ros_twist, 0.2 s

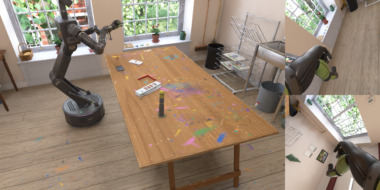R 552 -249 449, 84 -48 26, 48 88 6, 28, tips 16 17 107, 16 77 108, 6 43 75, -10 40 66, -22 39 60. L 500 279 123, 0 0 -100, -89 -46 0, 17, tips 17 -24 106, 17 -69 107, 7 -44 74, -10 -40 66, -21 -39 60. Base. Camera -382 -2255 980, 41 73 -55, 86 -51 -3

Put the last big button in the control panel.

right_twist: {linear: {x: 0.036, y: 0.007, z: -0.245}, angular: {x: 1.35, y: 0.77, z: -0.15}}
right_gripper: {position: 0.028}
right_thumb: {thumb_x: 0.000, thumb_y: 0.000, thumb_z: 0.000}
right_index: {index_x: 0.000, index_y: 0.000, index_z: 0.000}
right_middle: {middle_x: 0.000, middle_y: 0.000, middle_z: 0.000}
right_ring: {ring_x: 0.000, ring_y: 0.000, ring_z: 0.000}
right_little: {little_x: 0.000, little_y: 0.000, little_z: 0.000}
left_twist: {linear: {x: 0.001, y: 0.002, z: -0.001}, angular: {x: 0.00, y: 0.00, z: 0.00}}
left_gripper: {position: 0.017}
left_thumb: {thumb_x: 0.000, thumb_y: 0.000, thumb_z: 0.000}
left_index: {index_x: 0.000, index_y: 0.000, index_z: 0.000}
left_middle: {middle_x: 0.000, middle_y: 0.000, middle_z: 0.000}
left_ring: {ring_x: 0.000, ring_y: 0.000, ring_z: 0.000}
left_little: {little_x: 0.000, little_y: 0.000, little_z: 0.000}
cmd_vel: {linear: {x: 0.000, y: 0.000}, angular: {z: 0.00}}
